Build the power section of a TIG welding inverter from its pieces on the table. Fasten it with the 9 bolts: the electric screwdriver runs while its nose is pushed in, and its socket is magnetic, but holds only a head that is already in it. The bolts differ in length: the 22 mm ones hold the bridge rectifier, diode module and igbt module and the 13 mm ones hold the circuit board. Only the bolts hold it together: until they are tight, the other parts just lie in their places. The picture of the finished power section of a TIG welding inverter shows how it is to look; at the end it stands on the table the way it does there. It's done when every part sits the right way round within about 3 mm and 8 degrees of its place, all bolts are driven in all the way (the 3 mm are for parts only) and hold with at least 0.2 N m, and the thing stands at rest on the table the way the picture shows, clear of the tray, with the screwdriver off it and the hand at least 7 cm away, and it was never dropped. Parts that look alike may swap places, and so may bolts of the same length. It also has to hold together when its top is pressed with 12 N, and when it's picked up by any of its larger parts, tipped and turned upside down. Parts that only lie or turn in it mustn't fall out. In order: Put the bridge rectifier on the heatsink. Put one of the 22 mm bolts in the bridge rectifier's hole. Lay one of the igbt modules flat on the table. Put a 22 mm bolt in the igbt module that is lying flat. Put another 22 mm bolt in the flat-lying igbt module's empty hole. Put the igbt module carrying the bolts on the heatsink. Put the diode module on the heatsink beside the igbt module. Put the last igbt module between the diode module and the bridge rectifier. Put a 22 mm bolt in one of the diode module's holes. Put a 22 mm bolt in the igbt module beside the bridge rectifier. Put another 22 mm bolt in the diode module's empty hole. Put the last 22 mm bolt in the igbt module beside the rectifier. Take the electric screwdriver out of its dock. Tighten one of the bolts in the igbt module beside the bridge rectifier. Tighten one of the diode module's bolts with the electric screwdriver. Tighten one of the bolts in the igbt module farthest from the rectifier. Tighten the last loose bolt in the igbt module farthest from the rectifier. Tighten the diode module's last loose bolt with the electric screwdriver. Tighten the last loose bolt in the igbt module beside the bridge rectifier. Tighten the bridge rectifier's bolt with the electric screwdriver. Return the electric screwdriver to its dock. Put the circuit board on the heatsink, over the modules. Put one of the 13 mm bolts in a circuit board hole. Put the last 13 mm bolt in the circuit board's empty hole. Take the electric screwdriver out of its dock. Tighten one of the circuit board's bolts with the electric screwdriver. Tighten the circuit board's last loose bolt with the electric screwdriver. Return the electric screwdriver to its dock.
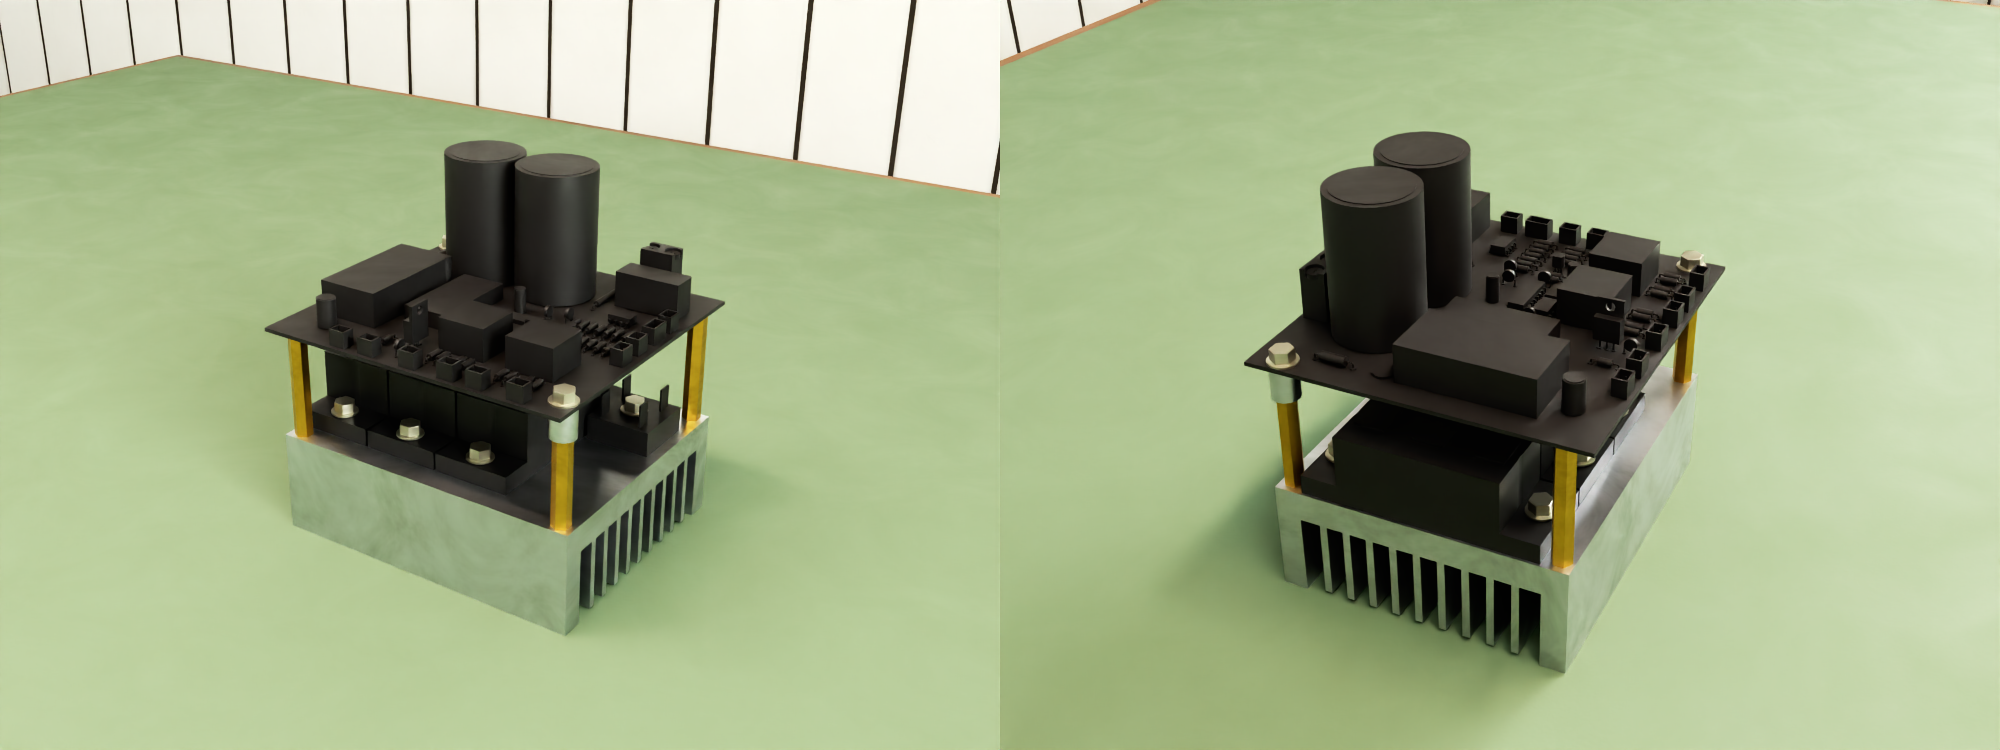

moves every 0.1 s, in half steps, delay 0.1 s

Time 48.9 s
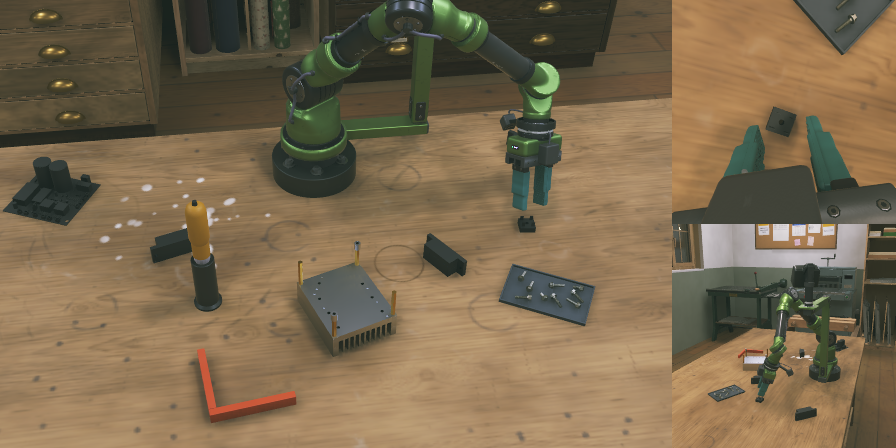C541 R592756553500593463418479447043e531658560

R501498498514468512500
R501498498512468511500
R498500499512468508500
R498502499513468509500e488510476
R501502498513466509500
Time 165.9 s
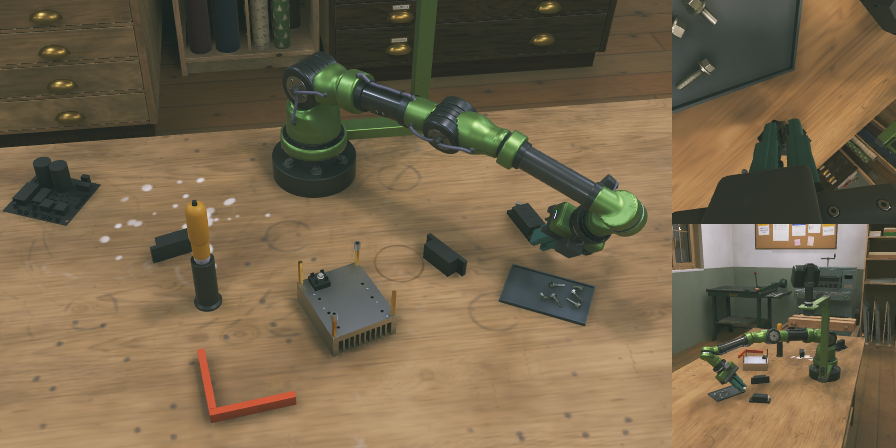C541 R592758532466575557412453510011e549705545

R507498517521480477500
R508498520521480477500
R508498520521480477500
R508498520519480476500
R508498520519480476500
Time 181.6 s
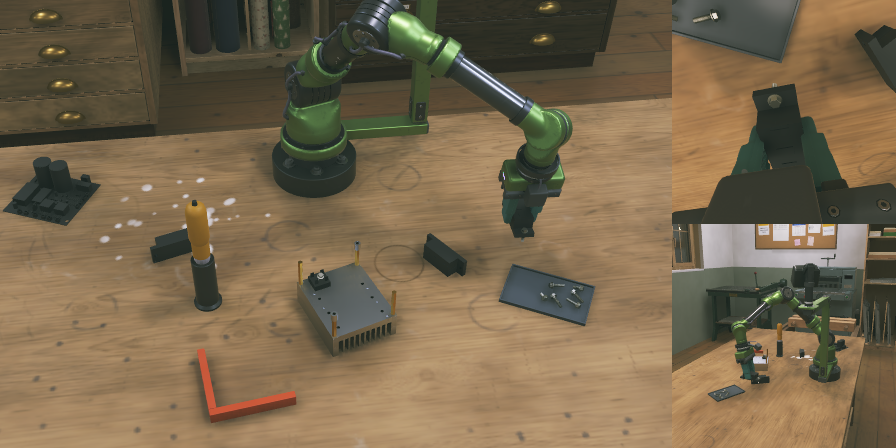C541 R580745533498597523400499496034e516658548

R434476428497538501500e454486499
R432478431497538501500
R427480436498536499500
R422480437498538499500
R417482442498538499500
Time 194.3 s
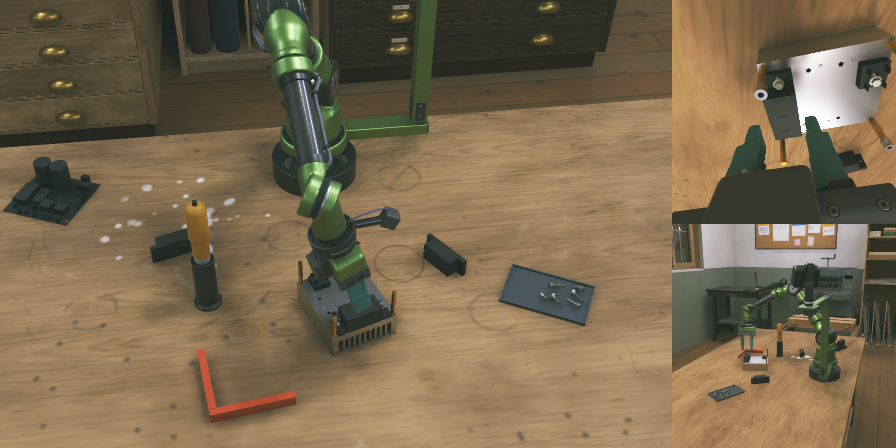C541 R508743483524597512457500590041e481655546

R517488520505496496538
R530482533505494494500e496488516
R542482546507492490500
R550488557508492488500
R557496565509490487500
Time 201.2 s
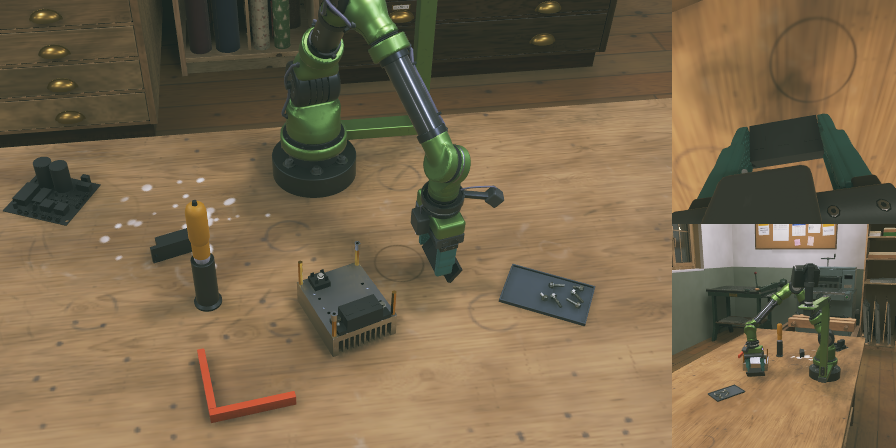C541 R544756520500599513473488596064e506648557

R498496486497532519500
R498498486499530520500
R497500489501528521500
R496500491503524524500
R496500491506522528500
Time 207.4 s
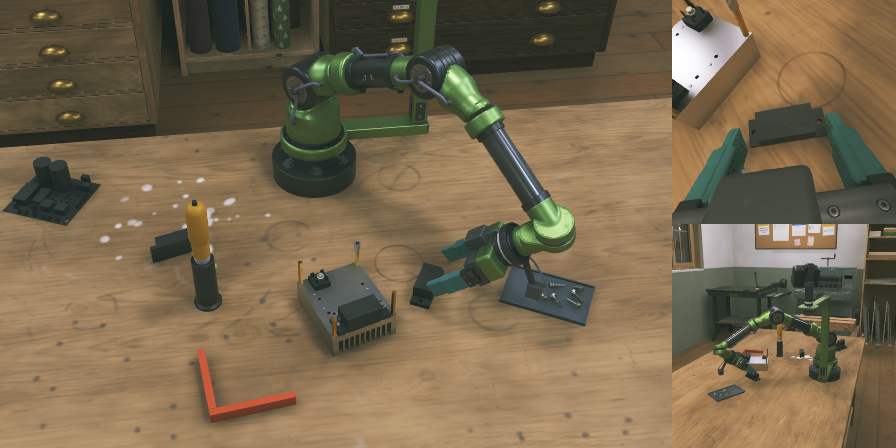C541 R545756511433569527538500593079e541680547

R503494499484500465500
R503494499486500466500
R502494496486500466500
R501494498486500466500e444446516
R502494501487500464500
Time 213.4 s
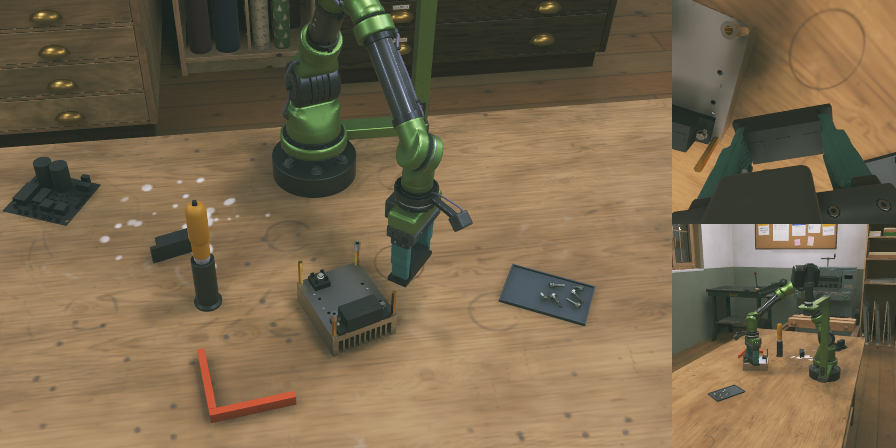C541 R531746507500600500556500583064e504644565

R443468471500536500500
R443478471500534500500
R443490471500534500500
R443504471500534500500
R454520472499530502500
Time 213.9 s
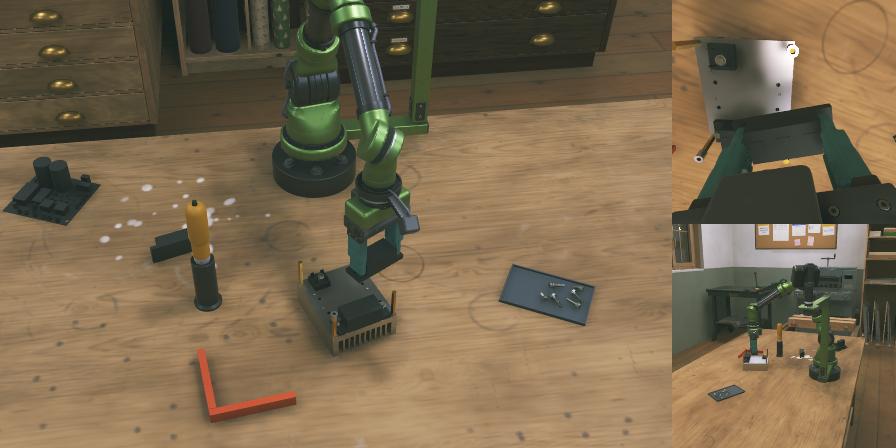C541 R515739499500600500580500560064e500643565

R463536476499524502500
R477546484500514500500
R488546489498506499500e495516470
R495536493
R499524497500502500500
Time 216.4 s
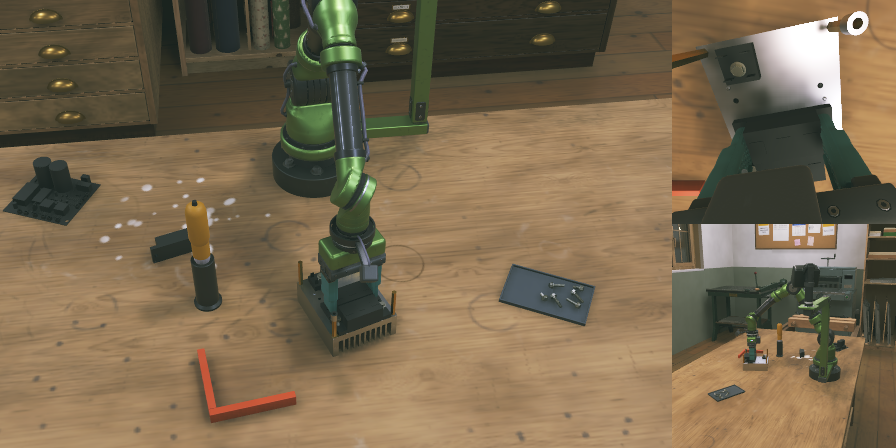C541 R507754492500600500590500543064e500649554

hold
hold
hold
hold
R500502500500500500514
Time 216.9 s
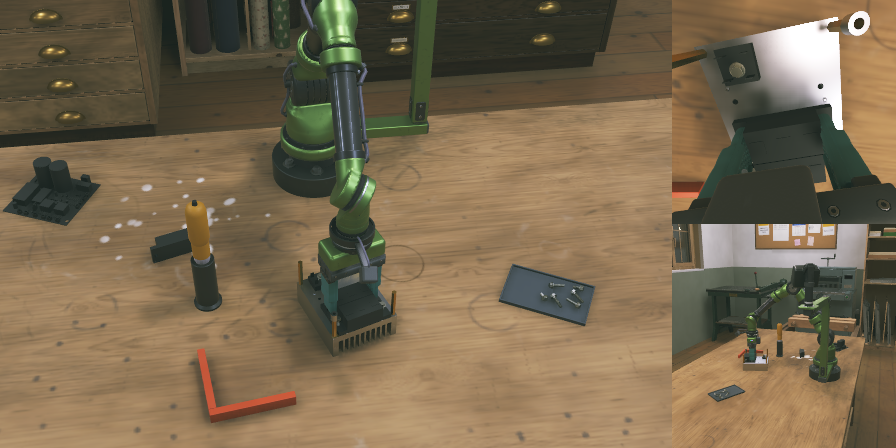C541 R507754492500600500590500543064e500650553

R500502500500500500507
hold
hold
hold
R500492500
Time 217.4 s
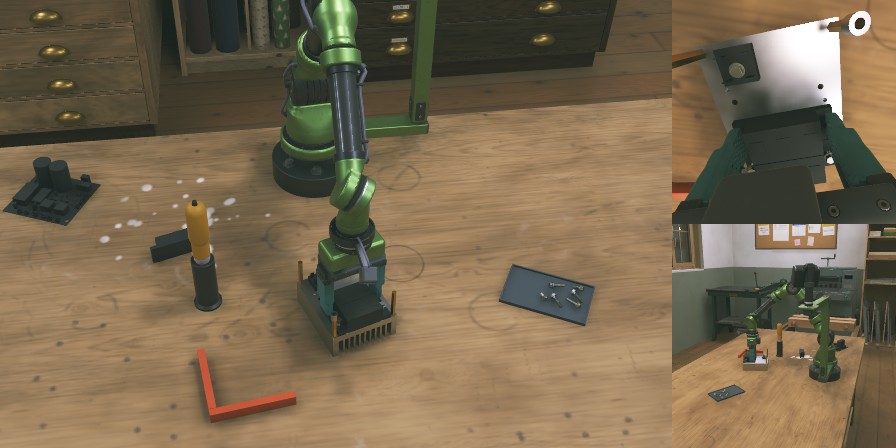C541 R507755492500600500590500543078e500650553

R500482500
R500466500
R500458500
R500460500
R500472500
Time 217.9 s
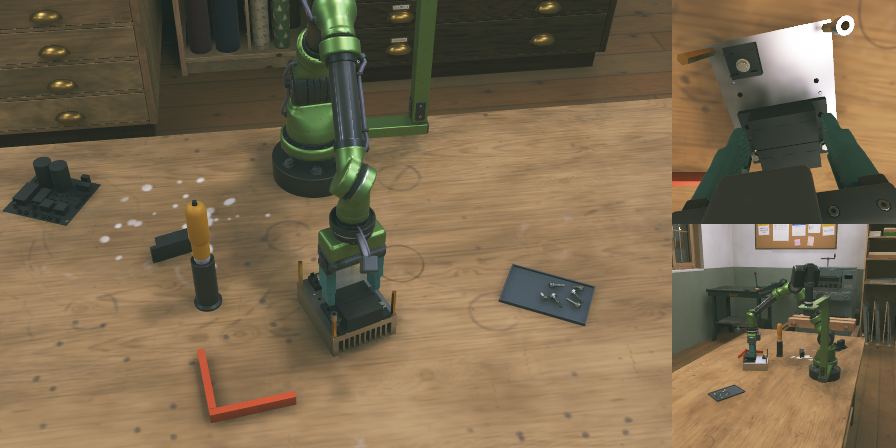C541 R507748492500600500590500543071e499648557

R500484500
hold
hold
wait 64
R497498501
R494488499498500499500
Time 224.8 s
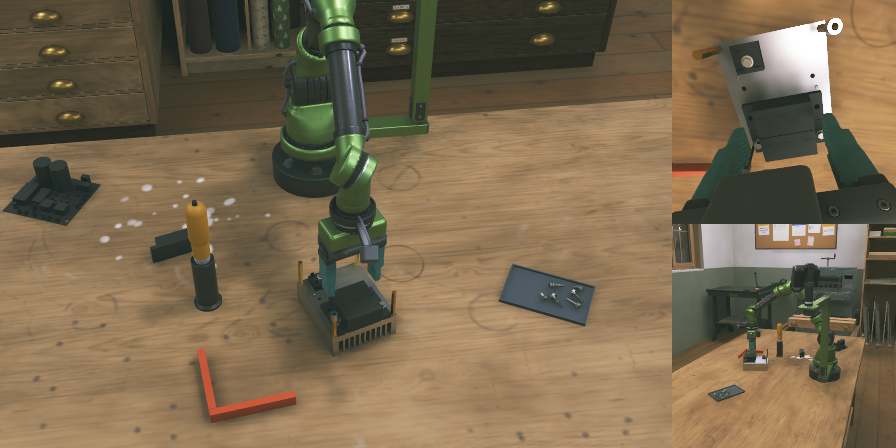C541 R507744492500600500590500543071e499647558

R487474498496500498508
R477454497495500497500
R465436498491500495500
R455420500489500495500
R449412503488498494500
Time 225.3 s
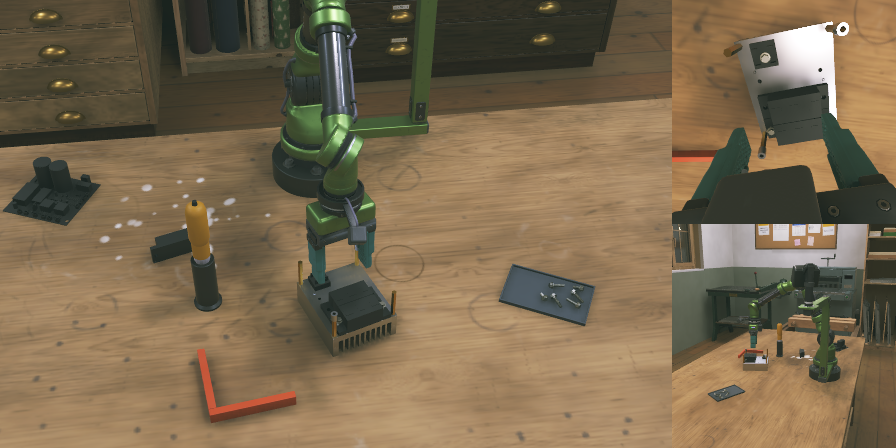C541 R502734492503600496590500543074e496643564

R444410505486498493500
R440416507486500493500
R434422511484500492500
R429430515481498488500
R425444520480498487500
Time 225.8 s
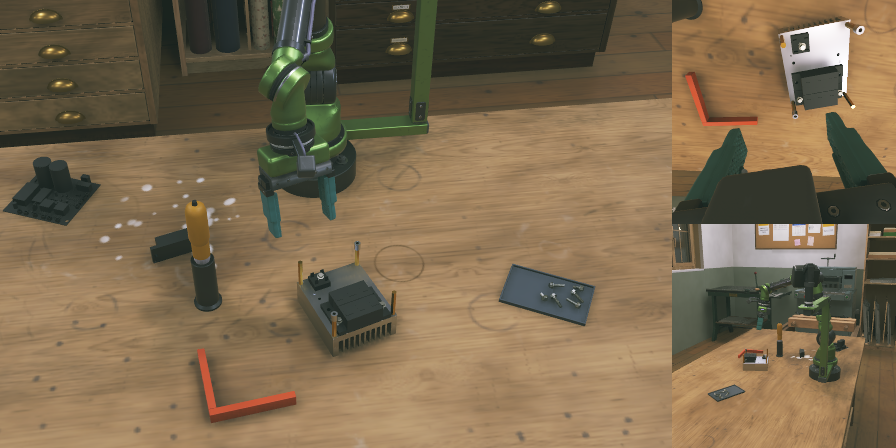C541 R486711493510598482590499544079e491638579

R420458524479498489500
R416470533477498488500
R414482541475500487500
R415496547473500486500
R418506550473498486500
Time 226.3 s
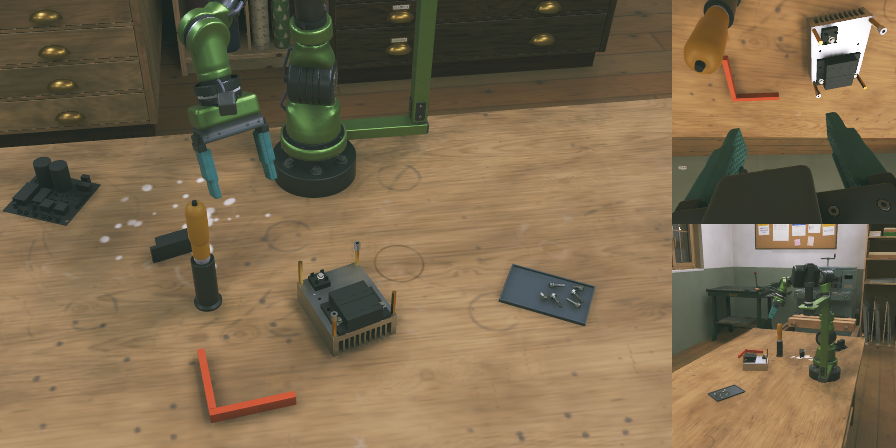C541 R464700501522590462589497545079e488637591

R423514555472498488500
R429520560472498488500
R434530563473498486500
R439542561475498487500
R445554559476498490500
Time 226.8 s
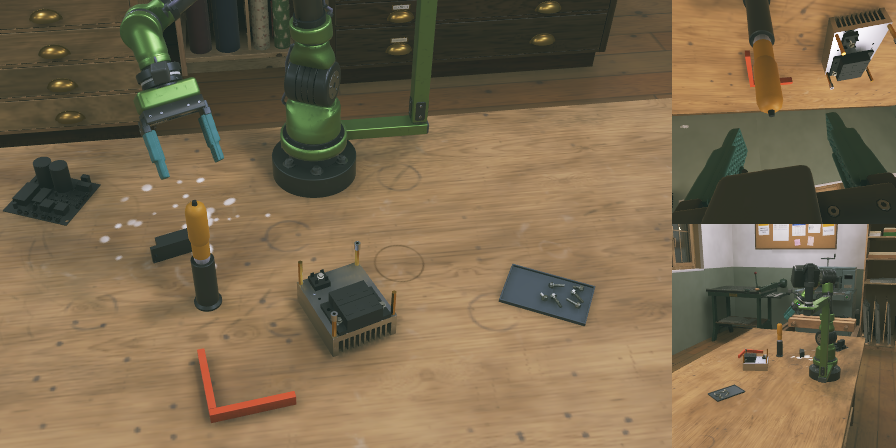C541 R444705516534573440588498547079e485637592

R453564557478498491500
R462574552482498491500
R469580547484498492500
R474584543485498494500
R476588537485498494500e408554451
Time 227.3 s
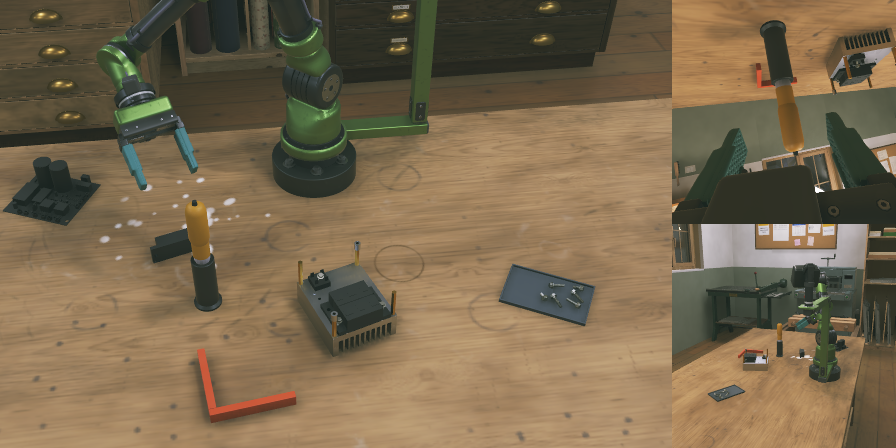C541 R432722531541556428588498548079e469642576

R479592536488500494500e406568443
R482592536489500495500e411580445
R486586531490500497500e421582457
R489574526492500498500e435576469
R493552519
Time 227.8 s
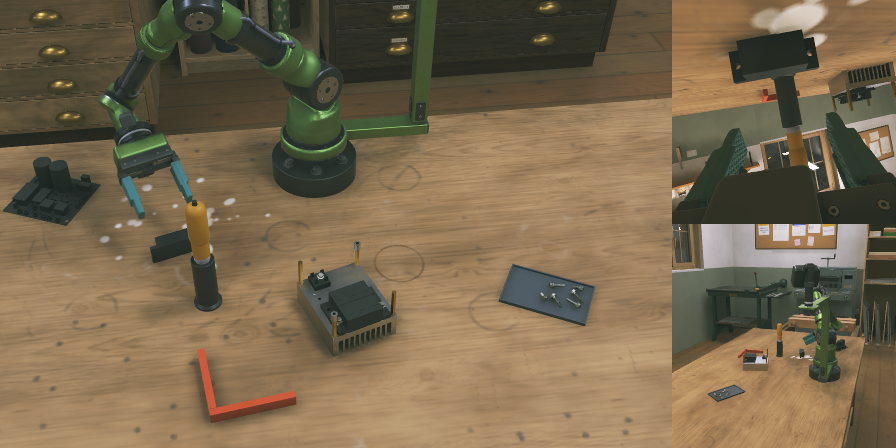C541 R426747541543544422588499548079e445661563

R495530509498498499500e476534490
R498514504
R499504502500500500500
R500500500
hold
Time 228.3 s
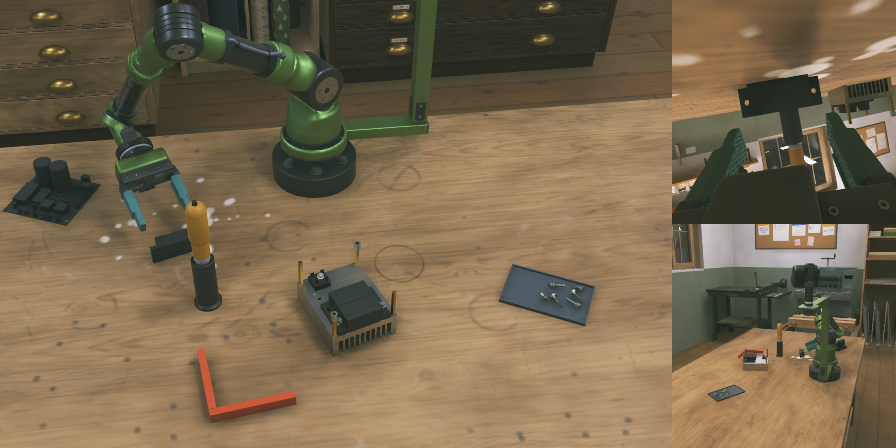C541 R425755543544542421587500549079e438670560

hold
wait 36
R501506498500502500500
R503516495500504500500e497516483
R507528490500506500500e498530470
R509536487500508500500
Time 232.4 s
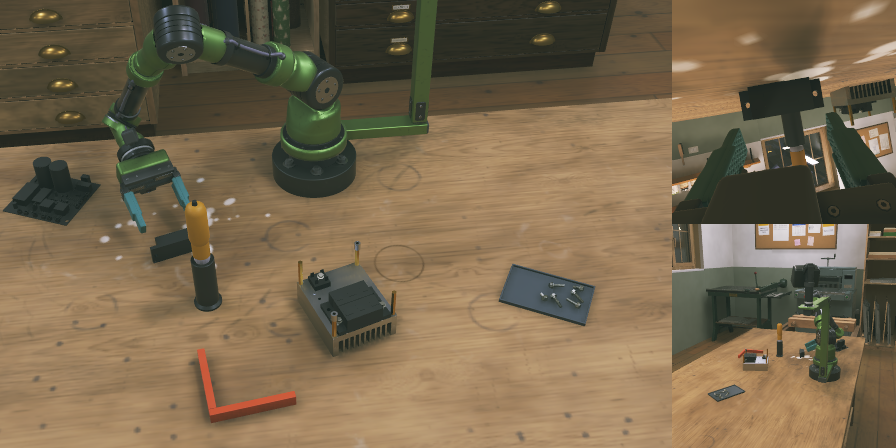C541 R425756543543542420588500547079e438671559

R511534483500508500500
R511526479500506500500
R509516482
R506510488
hold
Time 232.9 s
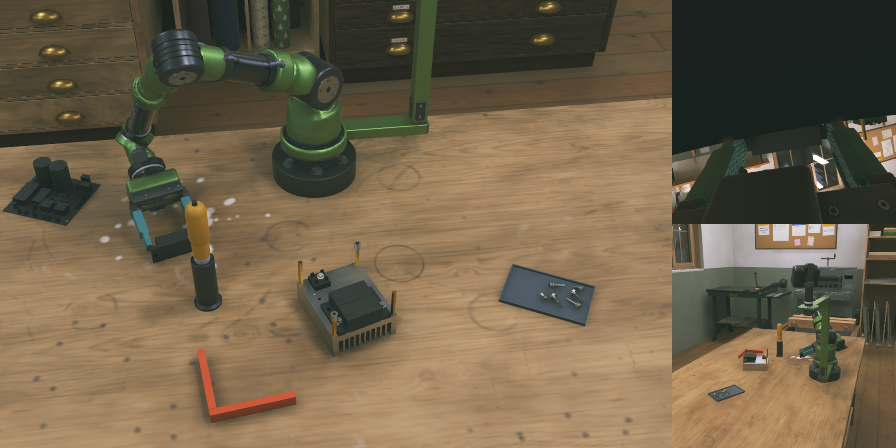C541 R428764538538542418591500542079e438677553

hold
R500500500500500500472
hold
hold
hold
hold
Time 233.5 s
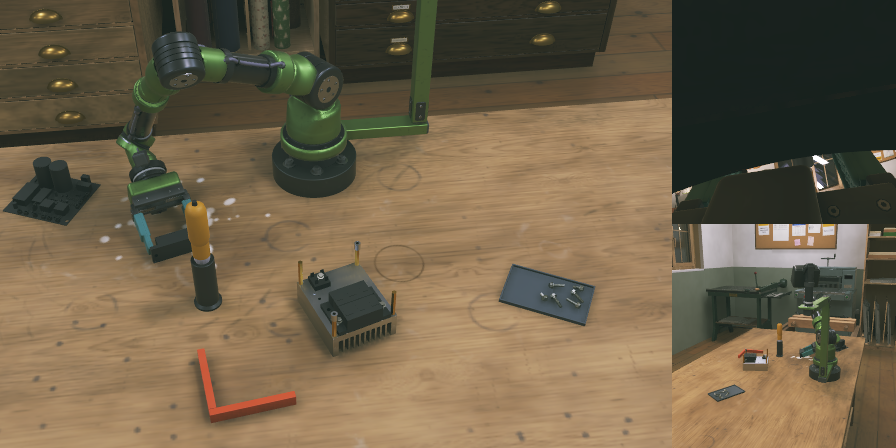C541 R428764537538542418591500542071e438678552

hold
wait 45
R500496500
R498490499
R503478499499498502500e513486497
R508464497498494504500
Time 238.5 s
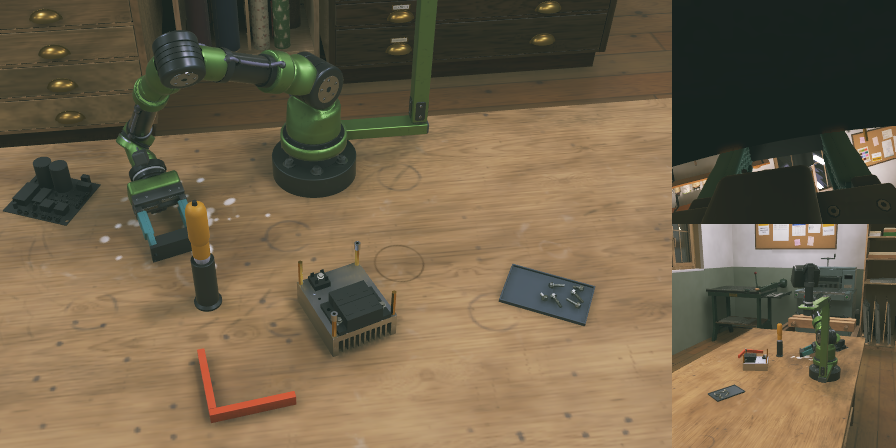C541 R428763537538542418591499542064e439677552

R518452491498488504500
R531444484499480506500
R539442482499474511500
R545446483498470513500
R549450483497468514500
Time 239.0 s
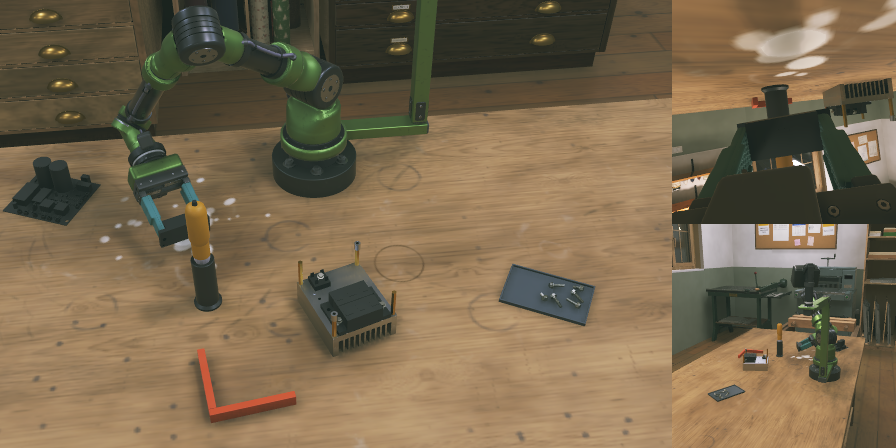C541 R434750534547544424584505555064e449665552

R549454483497466514500
R546458485495466513500
R542462488495466513500
R541468490494468515500
R541472490494468515500
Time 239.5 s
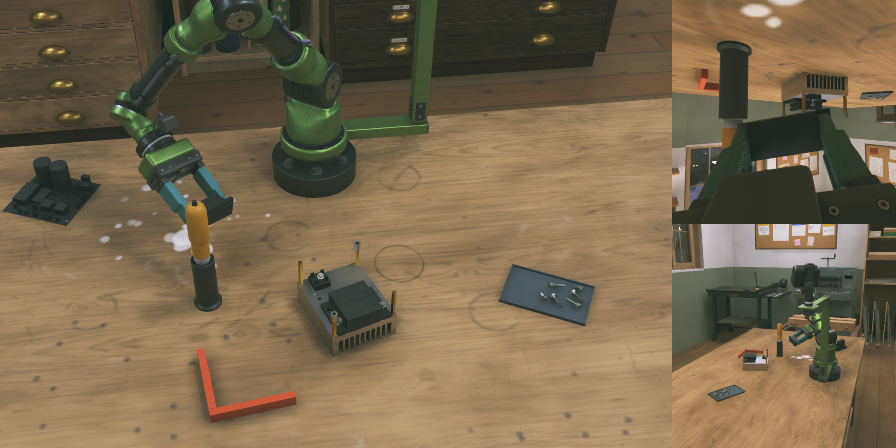C541 R447738530562550439561517577064e464653556

R541476490494468515500
R540480491494468517500
R539484493494468517500
R535486493494468517500e533486515
R532488494492470516500
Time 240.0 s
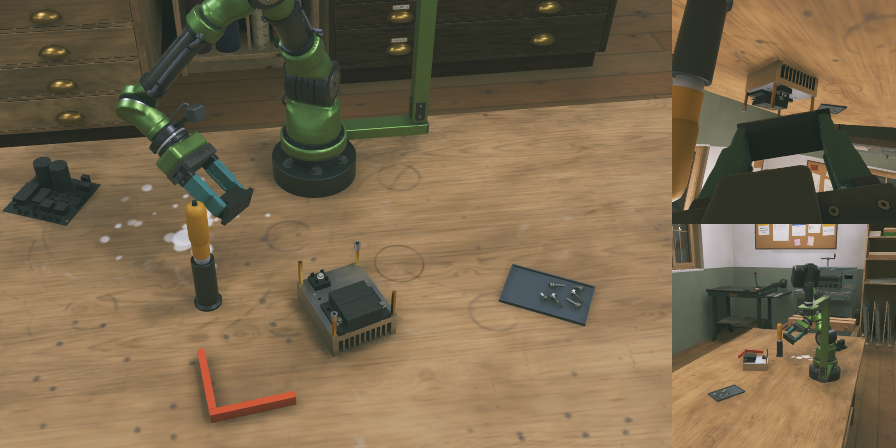C541 R458732528570557457532530590064e474646562

R531490496493470514500
R531494496492470516500
R528494494491470518500
R527496496491468518500
R523496494491470518500
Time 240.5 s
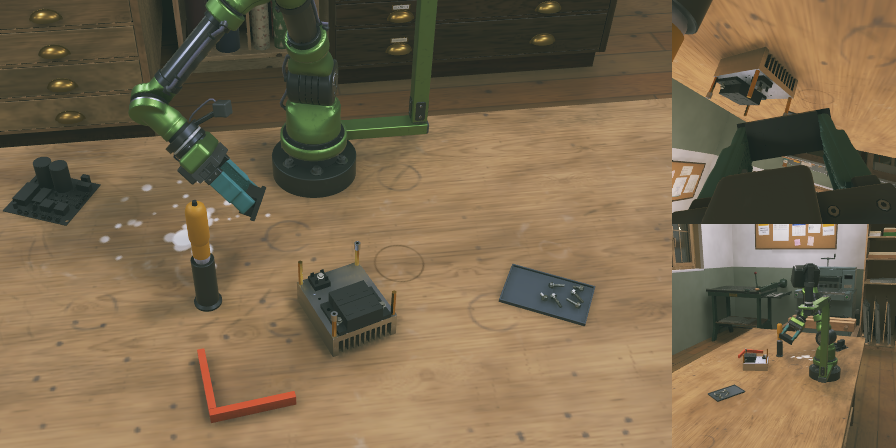C541 R467730527570566472500539592064e481643567

R522498491490470515500
R522500491490470515500
R522500493489470517500
R520498492486472518500
R518498491486472518500
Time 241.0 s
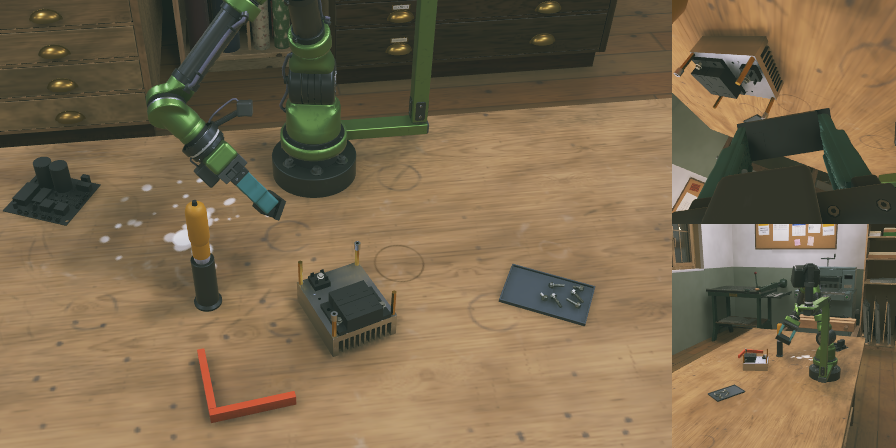C541 R473730525565575486467545583064e485640572

R518498491486472518500
R517496489486470518500
R518498487486470518500
R518500487486472518500
R518500487486472515500
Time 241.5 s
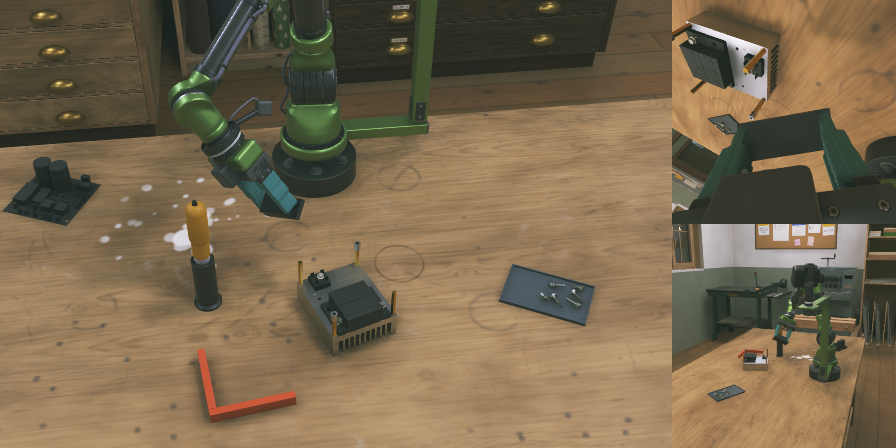C541 R478729522554583492438547564064e488639578

R516500486486472515500
R516500486485474517500
R517500484485474517500
R518500482483472516500
R519502481482472518500
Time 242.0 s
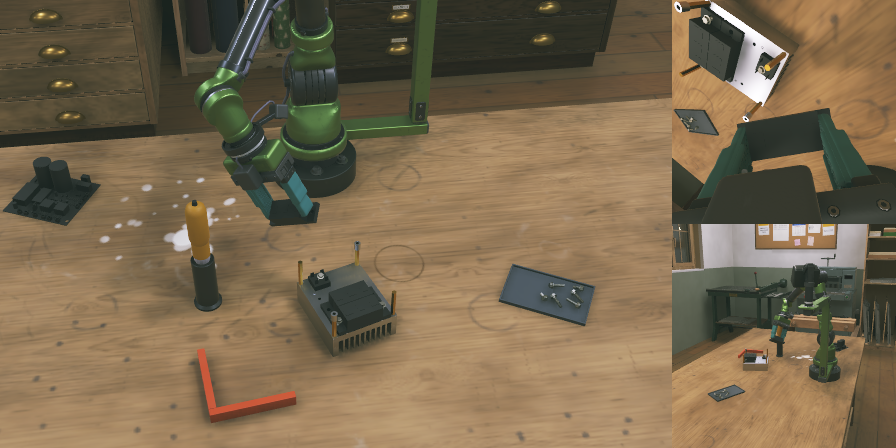C541 R483730518543590492418542538064e489638582

R519502481482474518500
R521504481483474516500
R522506480482474513500
R523508478481474515500
R523508478481472515500
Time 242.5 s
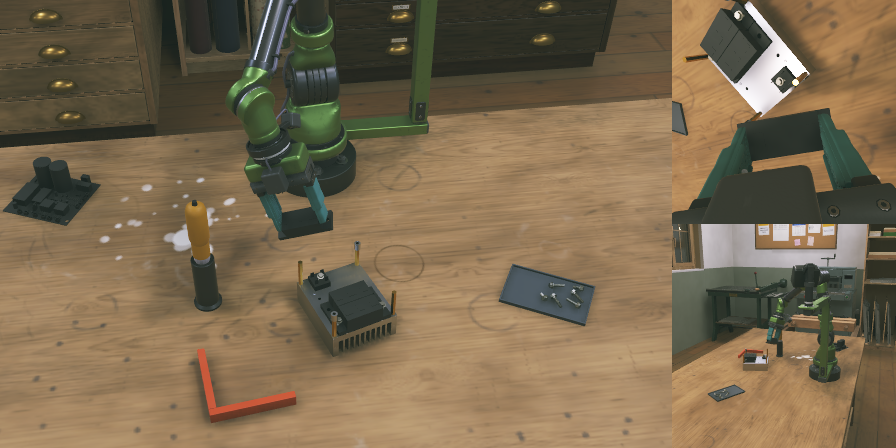C541 R488731513532594486406533509064e490637585

R524510479481474515500
R525514477479474514500
R527516478479474514500
R527518478479476514500
R529520479479476514500
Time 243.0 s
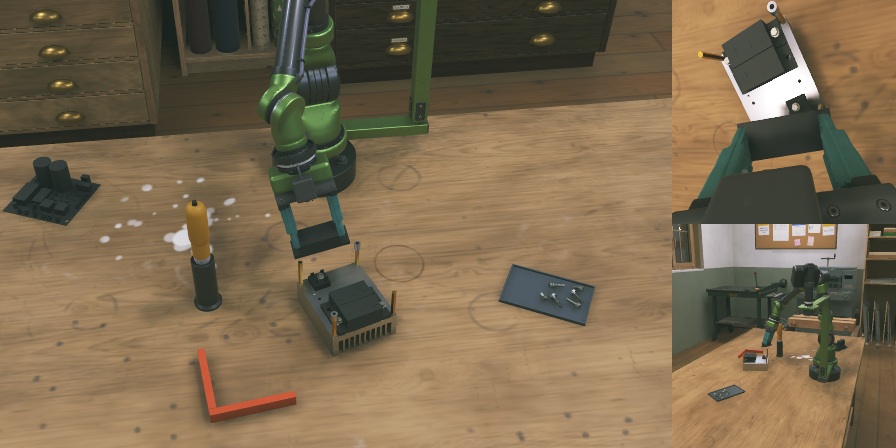C541 R495734507523594475404518480064e491637585

R529522479479476514500
R526524484483480511500
R520526488487486507500
R511528492491490504500
R505530496
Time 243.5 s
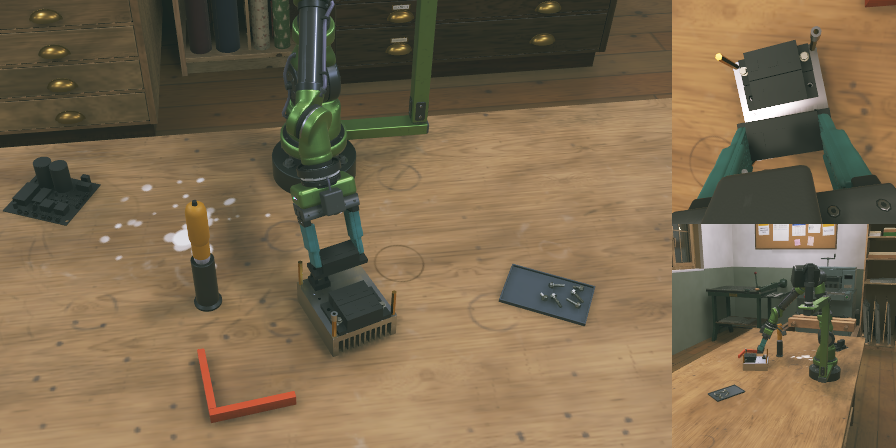C541 R502741502519591464409503459064e494638582

R503530499
R503526499
R501520498
R498512499
R498506499
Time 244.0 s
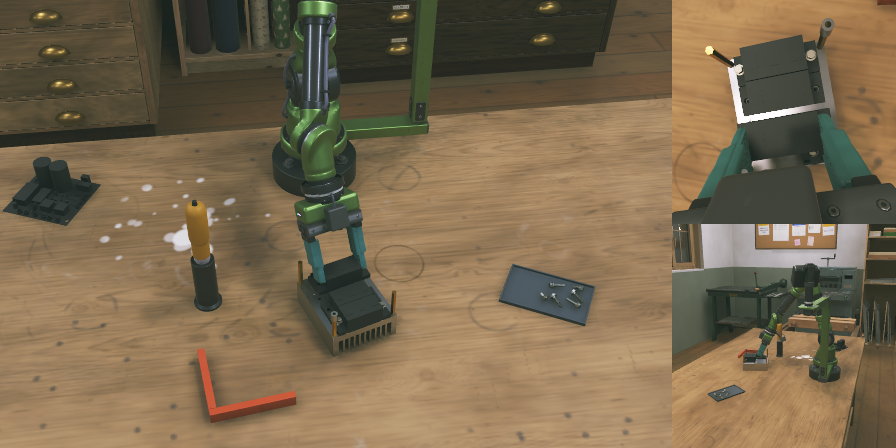C541 R503748501519591462409501457064e495639576

hold
hold
hold
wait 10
R502502496499500502500
R504506493
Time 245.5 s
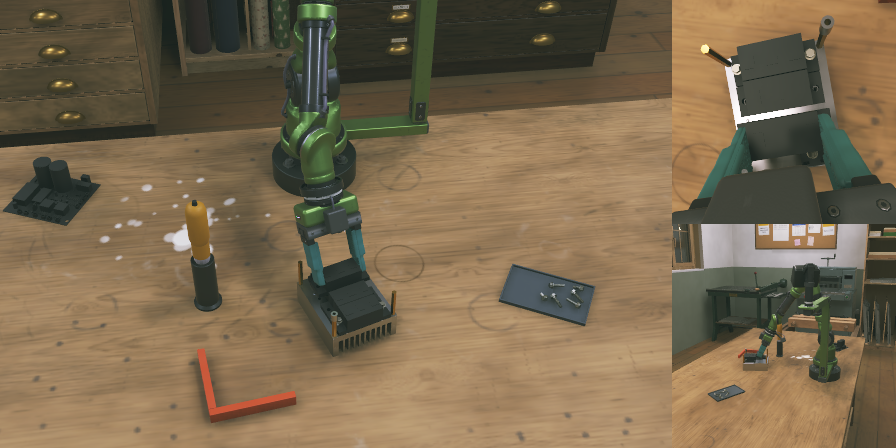C541 R503749501519591462409501458064e495639575

R503512495
R501516498
R502514501
R502510501
R500508500
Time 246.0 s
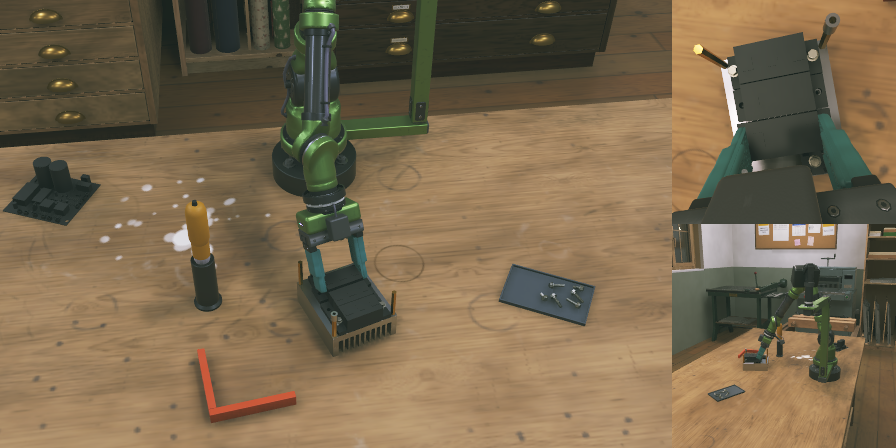C541 R503752500518591462410500457064e496640572

R500506500
R500504500
hold
hold
hold
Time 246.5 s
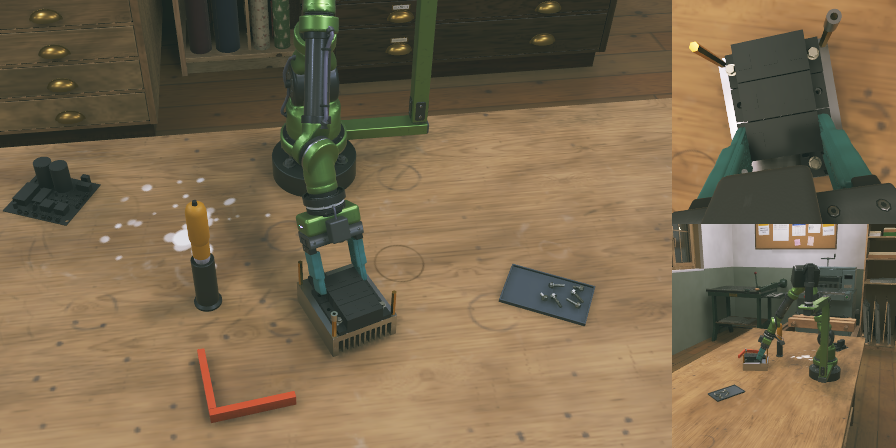C541 R503753500518591462410500457064e495641571

hold
R500502500500500500514
R500502500500500500507
hold
hold
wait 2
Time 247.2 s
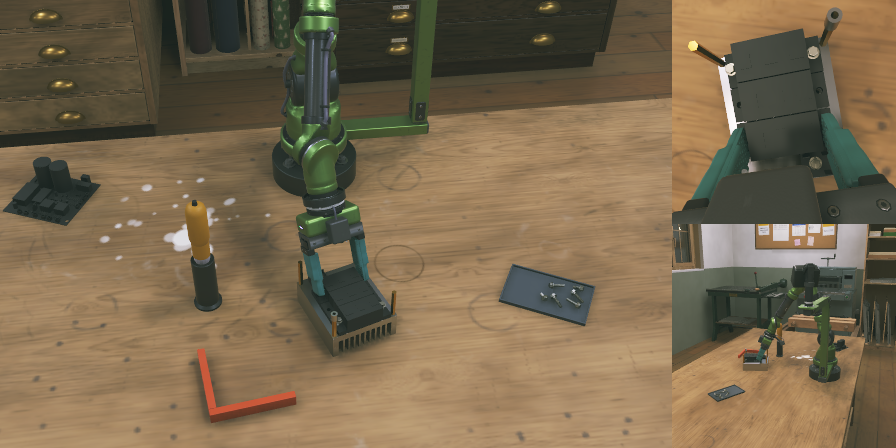C541 R503754500518591462410500457071e495641571

R499496502
R497490505
R495480509
R494464512
R495458513
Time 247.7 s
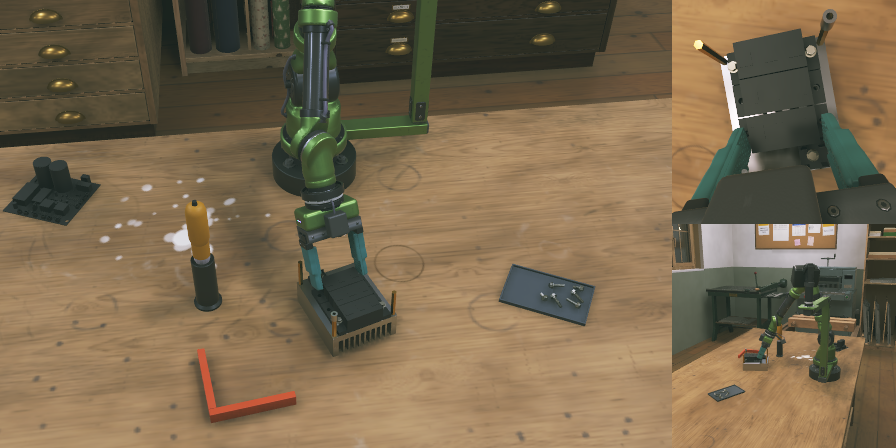C541 R503750501518591462410500457071e495640573

R496464512
R497478505
hold
R500498500
hold
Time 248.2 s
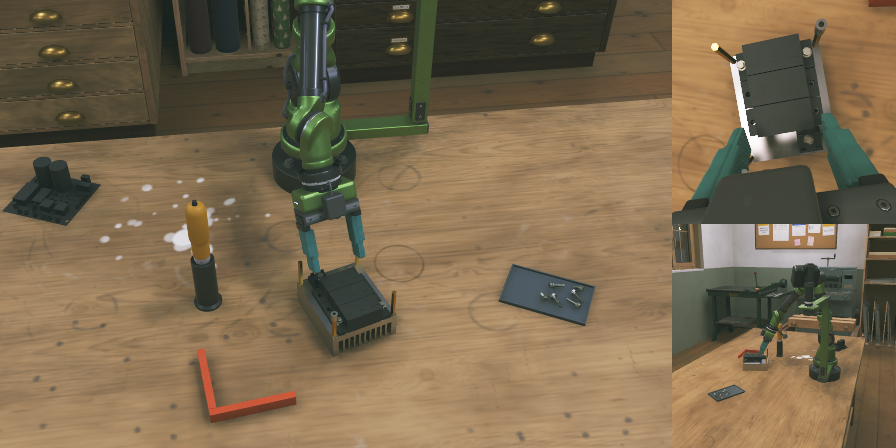C541 R502744503518591462410500457071e494638581

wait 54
R505498498500498500500
R513494496501494498460
R527490491501488498460
R543484486503480499460
R560482484504474497460
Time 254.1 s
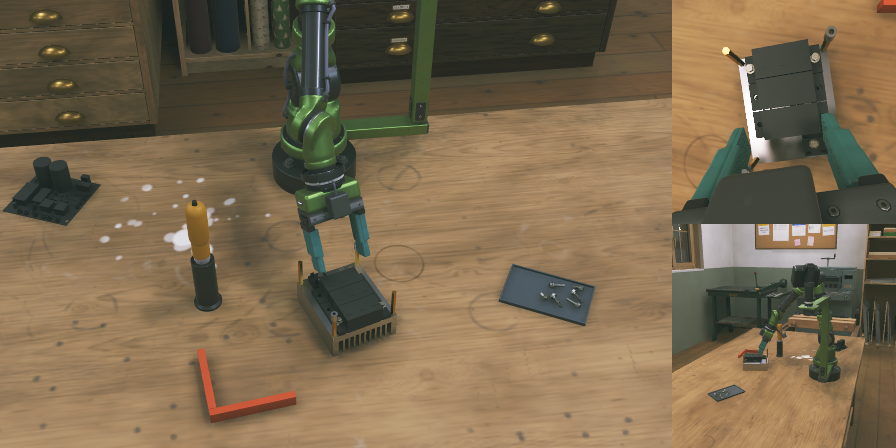C541 R505742502520591463412501453066e494638581

R571480480505470496467
R580484480504466493500
R584490485502464492500
R587498488502464492500e525512468
R587502493500466491500
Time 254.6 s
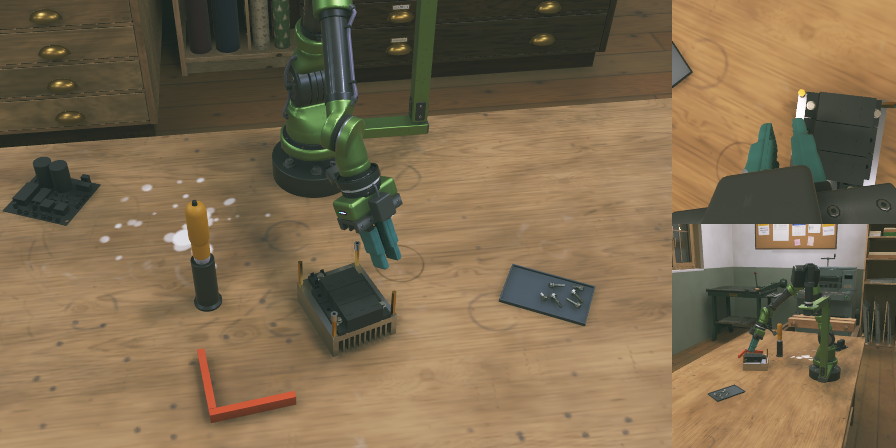C541 R524738497533591474429506430018e498640575

R585506496498468490500
R584506498498468490500
R586506504497466489500
R588506507495468488500
R590508513496468487500
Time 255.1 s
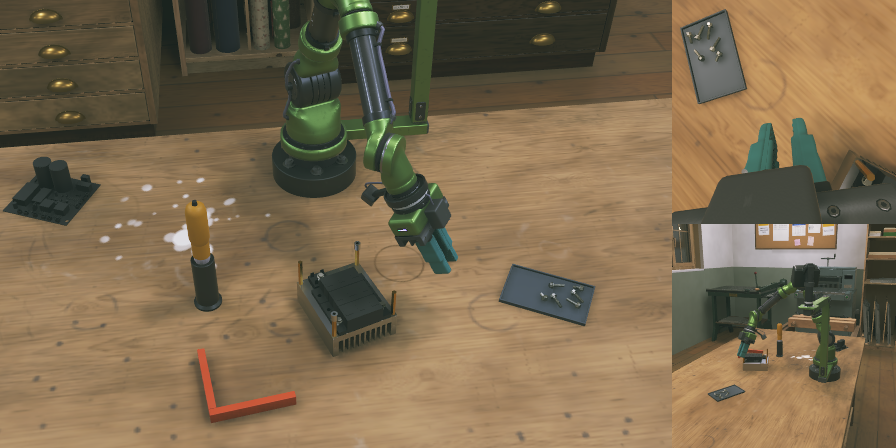C541 R548739497547587486455510411018e504644566

R590510517496468487500
R589514519494470486500
R592520522492470485500
R594528528492470485500e526528466
R594532532490472484500
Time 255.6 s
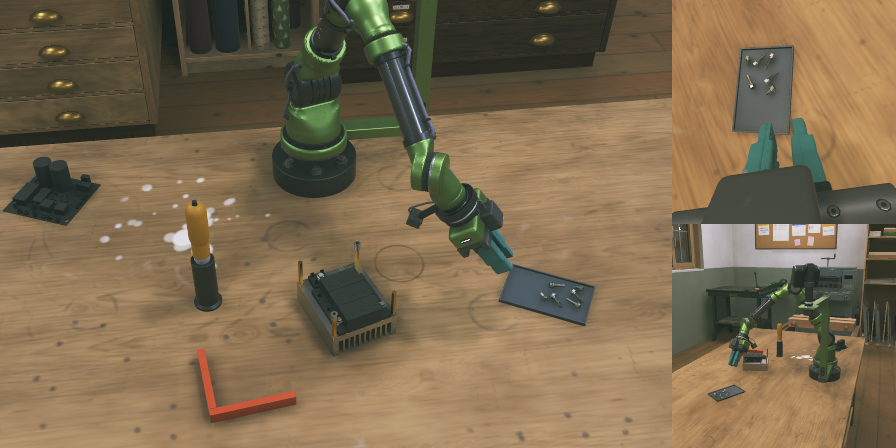C541 R573743502560580498485509402018e509649557

R588538534490474484500
R577542533492478485500
R560542528493482487500
R542540519496488491500
R524532510496494494500
